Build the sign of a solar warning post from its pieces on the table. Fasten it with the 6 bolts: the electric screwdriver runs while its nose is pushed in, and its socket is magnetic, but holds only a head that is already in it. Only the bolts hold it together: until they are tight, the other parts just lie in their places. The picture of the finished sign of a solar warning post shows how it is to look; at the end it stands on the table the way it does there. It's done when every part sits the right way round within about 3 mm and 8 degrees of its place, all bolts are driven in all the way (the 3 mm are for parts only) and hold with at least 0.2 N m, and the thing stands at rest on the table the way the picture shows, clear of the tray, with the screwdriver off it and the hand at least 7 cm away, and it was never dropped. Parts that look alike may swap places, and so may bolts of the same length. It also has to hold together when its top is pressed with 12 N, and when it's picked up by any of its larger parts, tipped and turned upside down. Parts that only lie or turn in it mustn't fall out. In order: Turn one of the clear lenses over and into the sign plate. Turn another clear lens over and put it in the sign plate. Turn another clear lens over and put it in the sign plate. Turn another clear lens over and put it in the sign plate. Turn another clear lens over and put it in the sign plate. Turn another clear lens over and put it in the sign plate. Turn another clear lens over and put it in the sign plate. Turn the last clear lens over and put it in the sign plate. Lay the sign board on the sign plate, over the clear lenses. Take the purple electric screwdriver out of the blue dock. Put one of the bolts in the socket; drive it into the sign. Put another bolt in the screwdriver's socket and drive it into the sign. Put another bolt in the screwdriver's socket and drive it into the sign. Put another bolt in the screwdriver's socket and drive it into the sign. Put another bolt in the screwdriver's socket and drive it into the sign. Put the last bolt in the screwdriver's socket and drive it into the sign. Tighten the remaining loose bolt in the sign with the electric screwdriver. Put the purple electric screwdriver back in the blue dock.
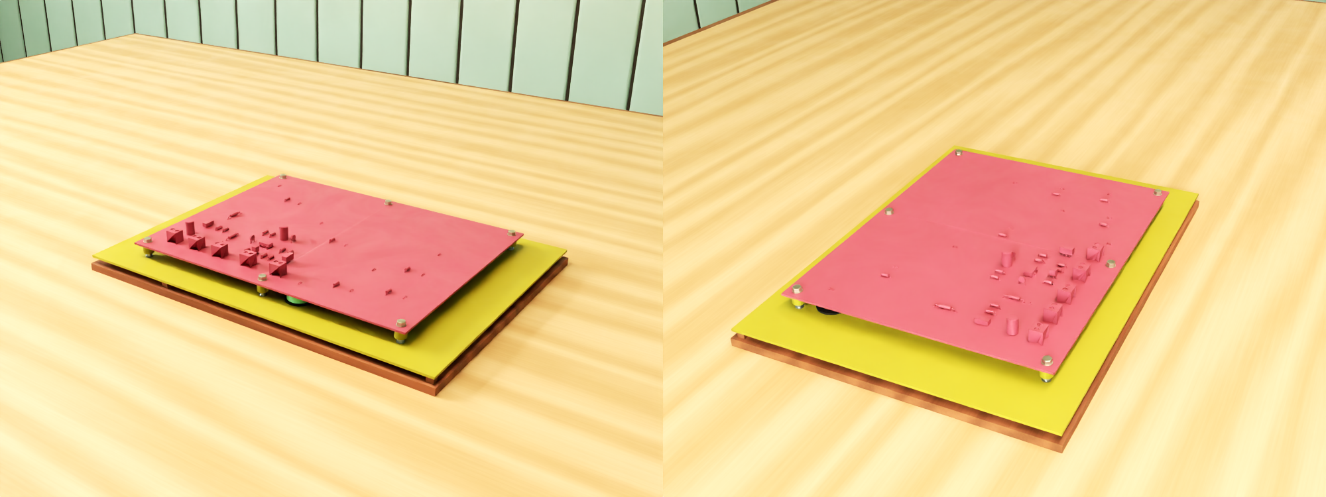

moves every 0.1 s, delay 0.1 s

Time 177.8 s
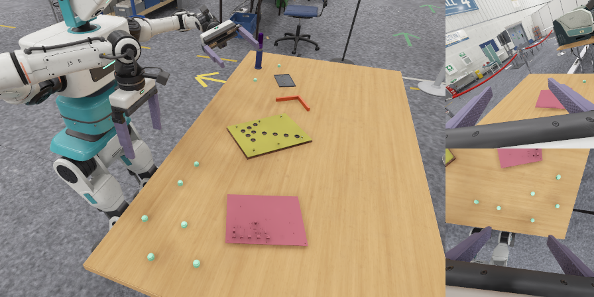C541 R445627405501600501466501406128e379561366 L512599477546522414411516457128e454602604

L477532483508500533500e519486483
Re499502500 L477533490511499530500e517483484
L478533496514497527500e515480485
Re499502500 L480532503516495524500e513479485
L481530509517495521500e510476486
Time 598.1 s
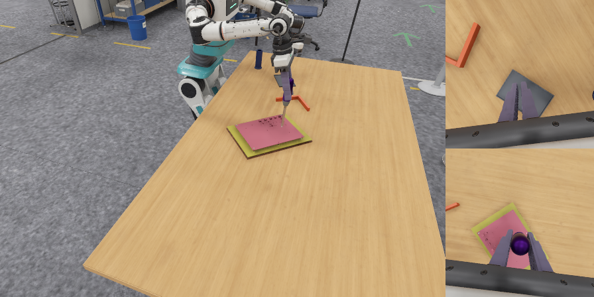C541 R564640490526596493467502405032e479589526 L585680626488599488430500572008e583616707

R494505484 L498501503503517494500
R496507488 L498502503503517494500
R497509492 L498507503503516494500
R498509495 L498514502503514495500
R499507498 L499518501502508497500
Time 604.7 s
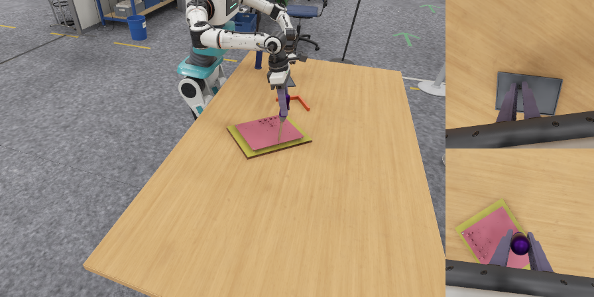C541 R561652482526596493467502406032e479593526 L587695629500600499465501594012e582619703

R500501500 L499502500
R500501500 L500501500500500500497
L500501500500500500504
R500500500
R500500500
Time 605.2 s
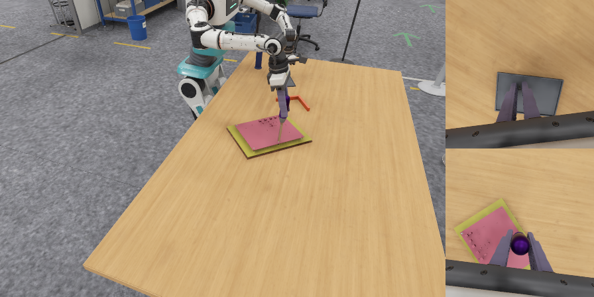C541 R561653481526596493467502406032e479593526 L587696629500600499465501594010e581620703

R500501501 L500501500499500500504
R500502501
R500502500 L501501501
R500501500 L504500502
R500501500 L505500502
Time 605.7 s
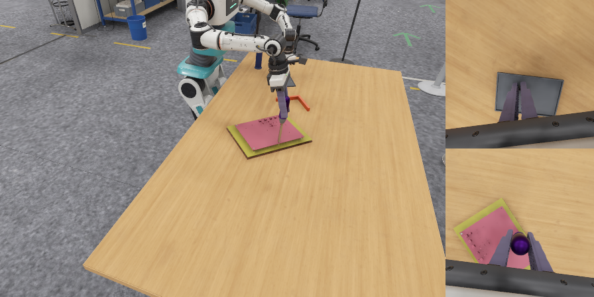C541 R561654482526596493467502406032e479594526 L587696629500600498465502594006e582620704

hold
R499501500 L502500501500500500514
L501500501500500500506
R499502500
R500502500
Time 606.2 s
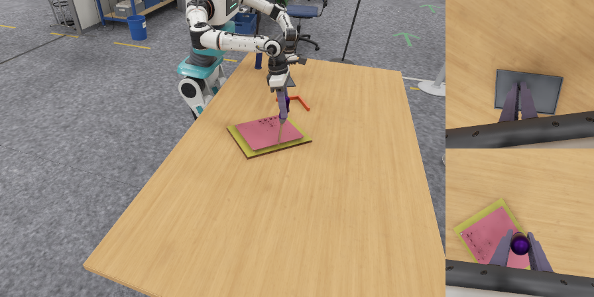C541 R561654482526596493467502406032e479594526 L588696630500600498465502594008e582620704

hold
hold
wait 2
L498500499
L495500498
L494500497
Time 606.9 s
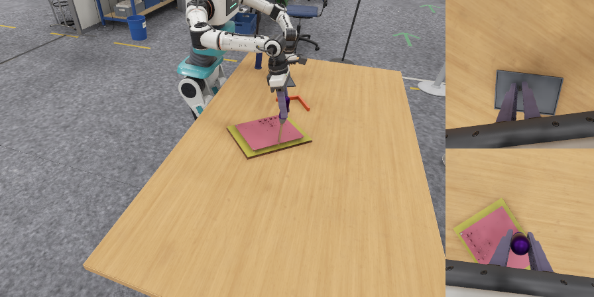C541 R561654482526596493467502406032e479594526 L587696629500600498465502594012e582620704

R500500500 L496500498
R500499500 L497500499
L498501499
hold
hold
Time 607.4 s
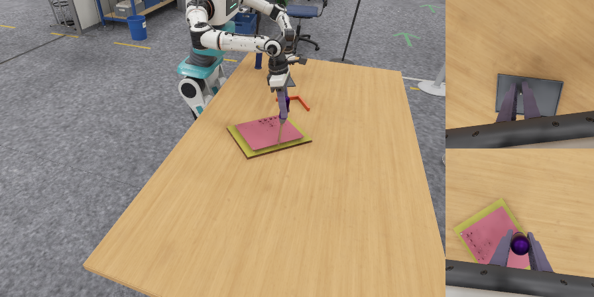C541 R561654482526596493467502406032e479594526 L586696629500600498465502594012e581620703

L499500500500500500496
hold
hold
L500500499500500500497
hold
L500500500500500500497
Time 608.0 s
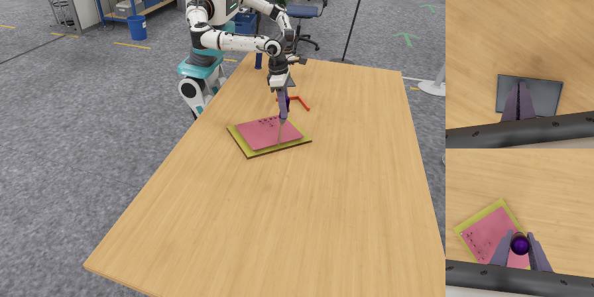C541 R561654482526596493467502406032e479594526 L585696629500600498465502594003e581620703

hold
hold
L500500500500500500504
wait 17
L500491500
L500479500e505487501
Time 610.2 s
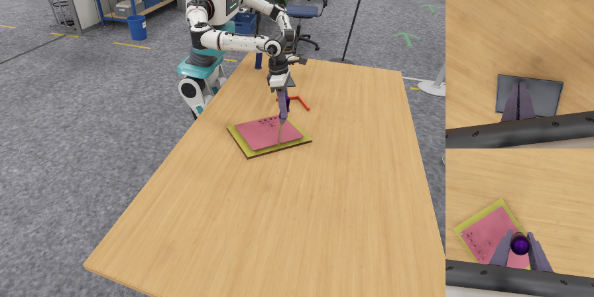C541 R561654482526596493467502406032e479594526 L585695629500600498465501594002e581620703

L500470500500495502500
R499500500 L501467499500490504500
R499501500 L502476498499486505500
R500502500 L502490498499484506500
R500503500 L502497499499483507500
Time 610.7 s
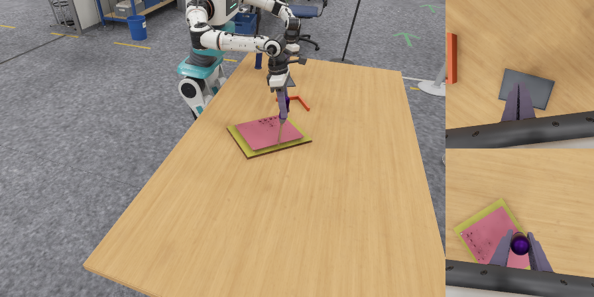C541 R561654482526596493467502406032e479594526 L586681628493600496447500585002e583614704

R500504500 L502498498499483506500
R499505500 L502499498499483506500
L502499497499483506500
L502498497499483506500
L503498497499483507500
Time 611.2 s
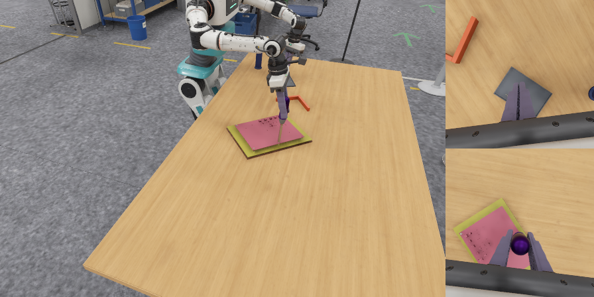C541 R561654482526596493467502406032e479594526 L586680627484598491424494565002e583616705

R500505500 L502498497499483507500
L502498497500484507500
R500505500 L503497497500484507500
R499506500 L503497497501484507500
L503498498501484507500e501500503
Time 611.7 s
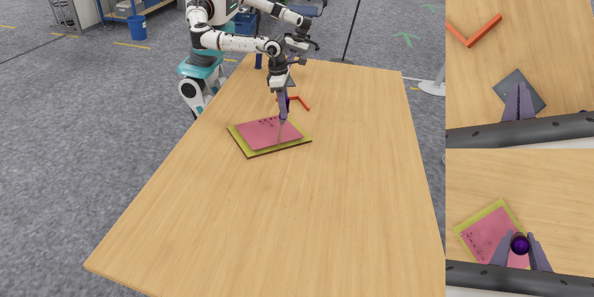C541 R561655482526596493467502406032e479594526 L587679626475595484409483538002e583618706

R499507500 L502498497501483508500
R500507500 L503497497501483508500
R500508500 L503497497501484508500
L503498497501485509500
L503498497502485509500
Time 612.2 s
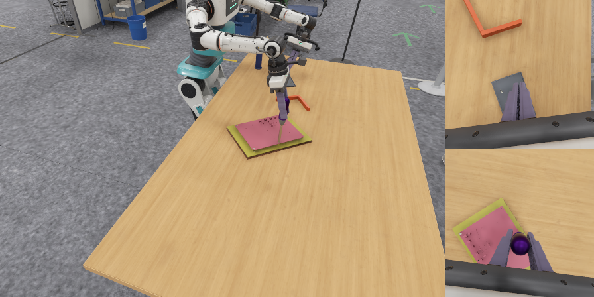C541 R561655482526596492467502406032e479595526 L588677624467591476406467507002e583619708

L502498496502484509500
R499508500 L502497496502484509500
L503497497502485509500
L503498497502485509500
R500508499 L503498497503485510500
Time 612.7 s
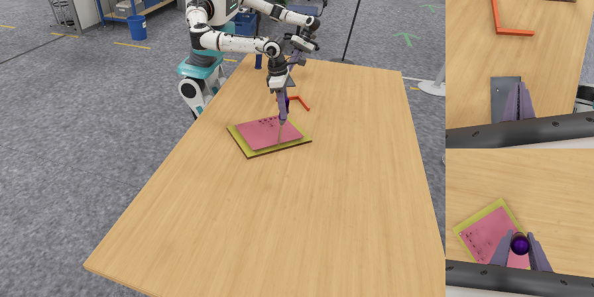C541 R561655482526596492467502406032e478595526 L589675623459585468417450476002e582622709

L504497496503485510500
L503497496503486510500
L502498497503486511500
L503497497503486511500e500500502
L504497497503486511500
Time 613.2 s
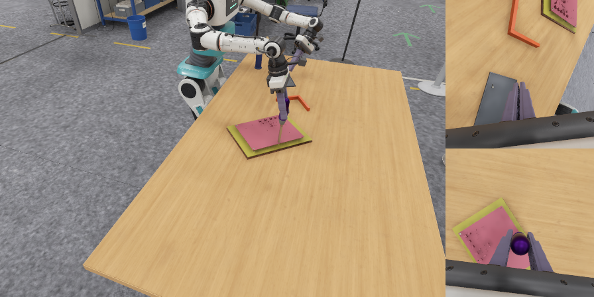C541 R561655482526596493467502406032e479595526 L590673621452578460439437451002e581623709

L504497496503486511500
L503498496504486511500
L503498497504487512500
L503497497504487512500
L503497497504487512500
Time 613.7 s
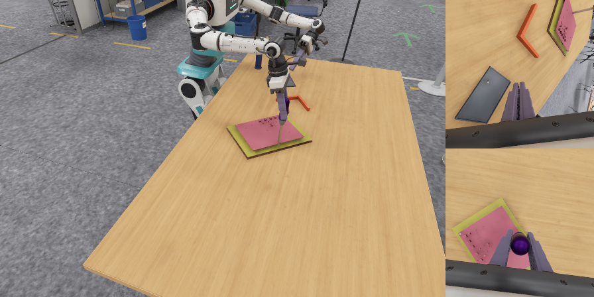C541 R561656482526596493467502406032e479595526 L591671619447570452466431436002e581624709

L504497497504487512500
L504497496504487512500
L503497496504488513500
L503497497504488513500
L504497497504488513500
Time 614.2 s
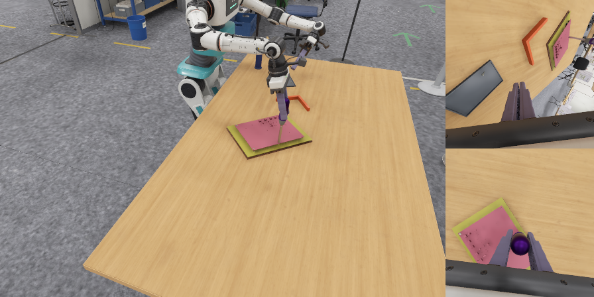C541 R561656482526596493467502406032e479595526 L593669617444560443504433425002e580626709

L504497497504488513500
L504497497504489514500
L504497497504489514500
L504497496504489514500
L504497497504489513500
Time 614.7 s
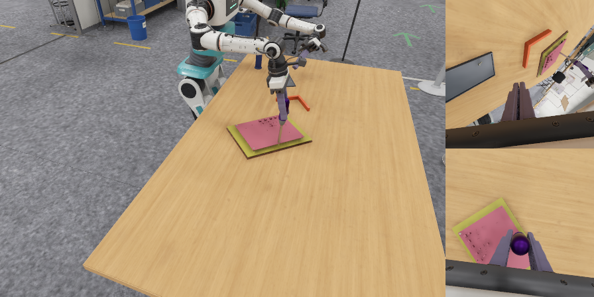C541 R561656482526596493467502405032e479595526 L595666615443551436534444425002e579628709

L504497497504490514500e499501503
L504497497504490515500
L504497497504490515500
L504497497504490514500
L505497497504490514500
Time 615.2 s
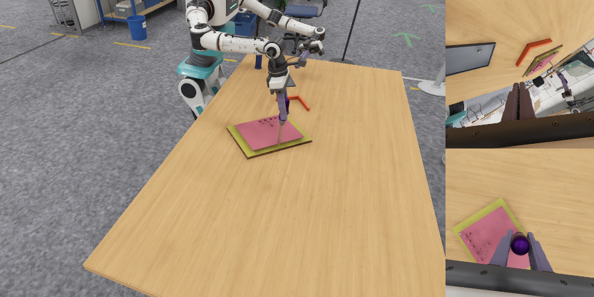C541 R561656482526596493467502406032e479595526 L598664614444539427564465432002e578630711

L505497496503491515500
L505497497503491515500
L504497496504490515500
L503497494504490515500
L496497484503492513500
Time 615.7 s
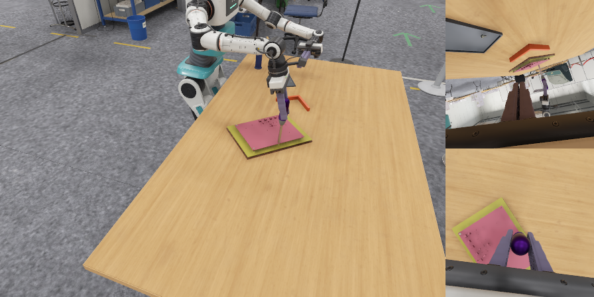C541 R561656482526596493467502406032e479595526 L601662611448529420582492444002e577633712

L489499471503493510500
L487499470502496506500e497503492
L489500478
L494500487
L496501493
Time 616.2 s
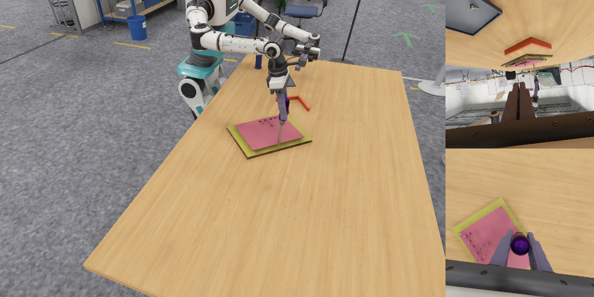C541 R561656482526596493467502406032e479595526 L595661599450526417586502449002e575635709

L498501497
L499501498
hold
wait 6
R499504500
R500502500
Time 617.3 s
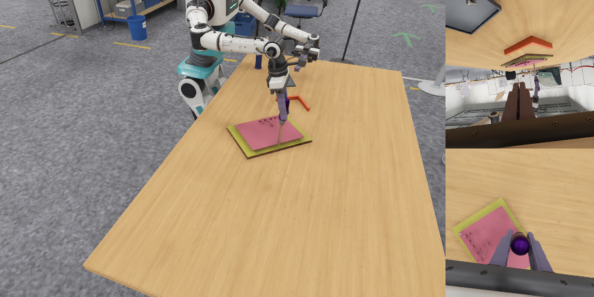C541 R561656482526596493467502406032e479595526 L595661598450526417586502449002e575635708

R500499500
R500496500
R499490500
R499479501
R502470510 L500499501
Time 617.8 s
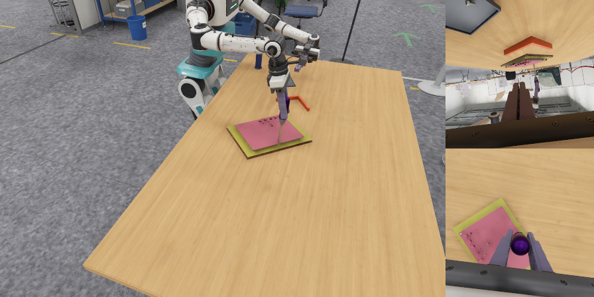C541 R561652481526596493467502406032e479594526 L595661598450526417586502449002e575635708

R508470524
R512475535e498490500
R514481542
R515485546
R515486547
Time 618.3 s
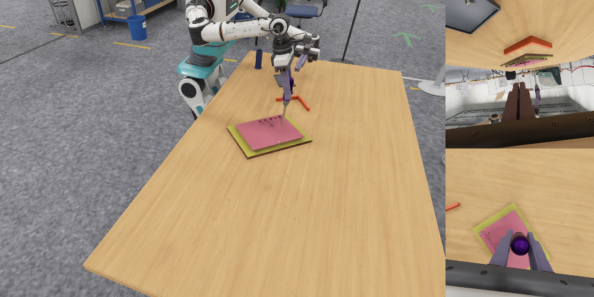C541 R565640496526596492467501406032e478590526 L595661598450526417586502449002e575634708

R515486548
R515487547
R516487546e515493503
R516488547
R515488547
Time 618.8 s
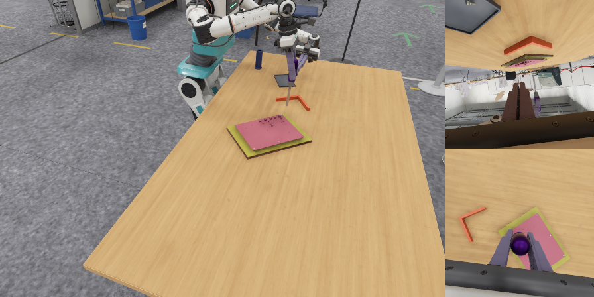C541 R575632525526596492467501406032e486587527 L595661598450526417586502449002e575634708

R515488547
R515487547e524490509
R515487547
R515486546
R514486546
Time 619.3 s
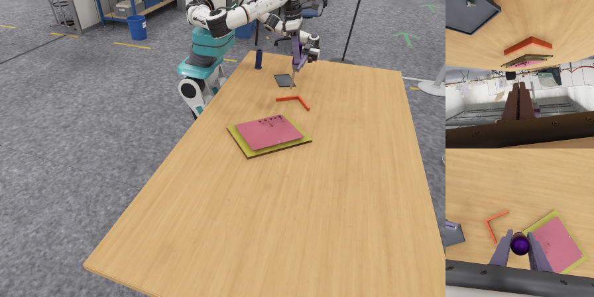C541 R584625551525596493467501406032e500583532 L595661598450526417586502449002e575635708

R514486546
R515486547e528487519
R515486547
R515486547
R515489546
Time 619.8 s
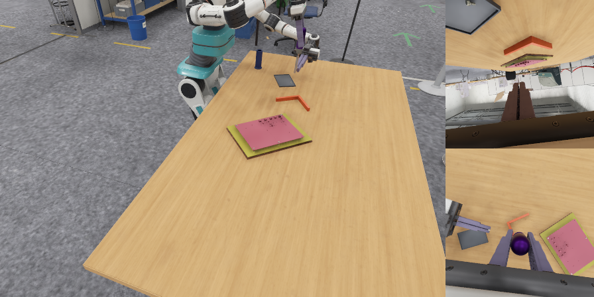C541 R591619575525596493467501406032e513577541 L595661598450526417586502449002e575635708

R515494546
R513498540e521493524
R509501528
R505502516
R502502508
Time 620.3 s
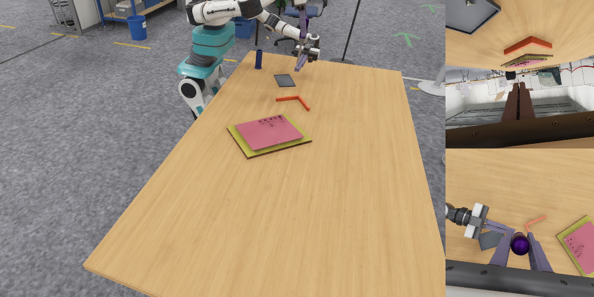C541 R598616597525596493467501406032e527573555 L595661598450526417586502449002e575635708

R501501504
hold
hold
R500499500
hold
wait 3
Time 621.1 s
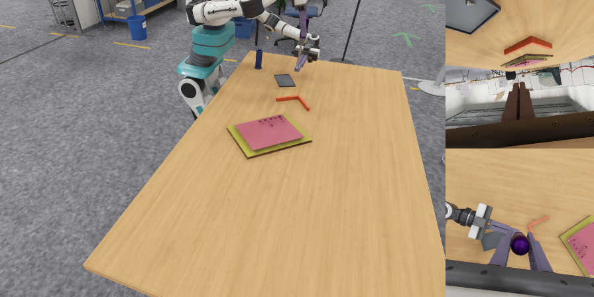C541 R599617599525596493467502406032e528574556 L595661598450526417586502449002e575635708

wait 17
R499500500
R499506500
R500511499
R500511500
R500509500
R499506500
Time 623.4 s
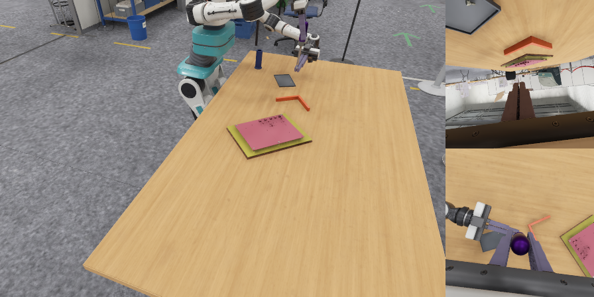C541 R599622599525596493467502406032e528576555 L595661598450526417586502449002e575635708

R499504500
R500502500
R500502500
R500502500
R499502500
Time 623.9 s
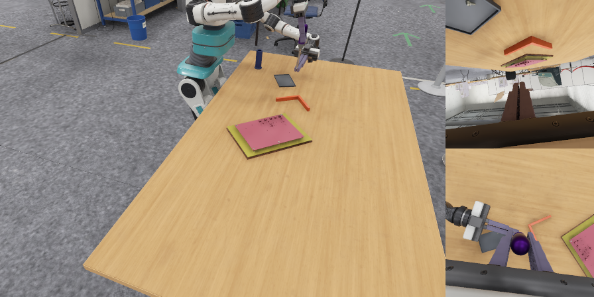C541 R599624599526596493467502406032e528577555 L595661598450526417586502449002e575635708

R499503500
R500503500
R500503500
R500504500
hold
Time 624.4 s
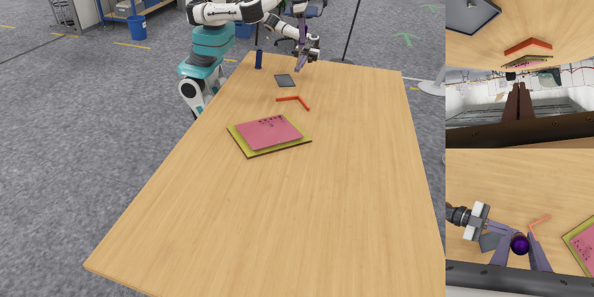C541 R599625599526596493467502406032e528578554 L595662598451527417586502449002e575635708

R500504500
L500497500498500501500
L500497500497500502500
R499504500 L499497499495500503500
R499505500 L499497499494500503500
